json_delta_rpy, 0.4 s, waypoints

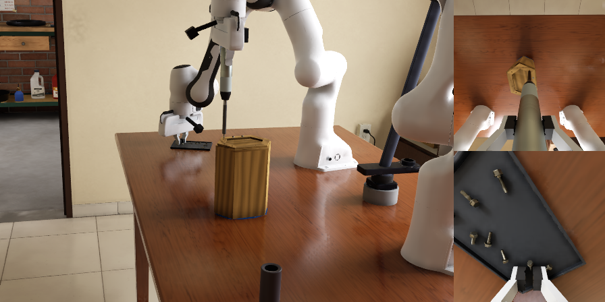R 480 -654 16, 0 0 -100, 83 56 0, 8. L 477 -23 415, 1 0 -100, 0 -100 0, 31. Camera 859 1436 626, -25 -92 -29, -97 25 3

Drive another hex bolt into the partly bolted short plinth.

{"right": {"position": {"x": 0.0, "y": 0.0, "z": 0.1}, "grip": 0.12}, "left": {"position": {"x": 1.0, "y": -0.4, "z": -2.9}, "grip": 0.27}}
